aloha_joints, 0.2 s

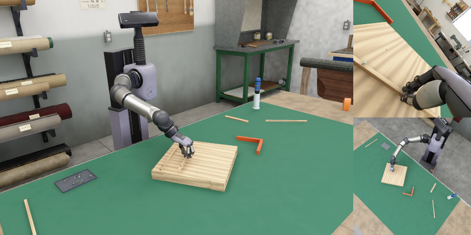R joints 98 55 63 55 -56 -40 -22, 636 -371 59, 3 9 -100, 98 18 5, 2, tips 13 30 105, 20 43 106, 6 46 105, -8 34 52. Torso joints 665. Base. Camera 1247 -1236 654, -56 74 -37, 81 59 -4
[1.715, 0.958, 1.103, 0.963, -0.971, -0.691, -0.387, 0.02, 0.013, 0.030, 0.105, 0.020, 0.043, 0.106, 0.006, 0.046, 0.105, -0.008, 0.034, 0.052, 0.665, 0.000, 0.000, 0.000]

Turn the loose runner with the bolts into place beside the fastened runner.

[1.715, 0.958, 1.103, 0.963, -0.971, -0.691, -0.387, 0.00, 0.014, 0.033, 0.103, 0.019, 0.041, 0.105, 0.005, 0.044, 0.105, -0.008, 0.034, 0.052, 0.665, 0.000, 0.000, 0.000]
